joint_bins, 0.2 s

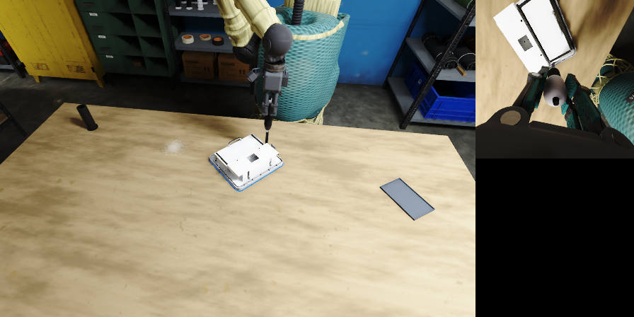R joints 154 11 54 114 -31 -62 134, 514 101 210, 0 -1 -100, -93 -37 0, 33. Torso joints 395. Base. Camera 1216 382 750, -59 -34 -73, -50 87 -1

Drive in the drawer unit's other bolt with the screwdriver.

128 128 128 128 128 128 128 52 128 128 128 128
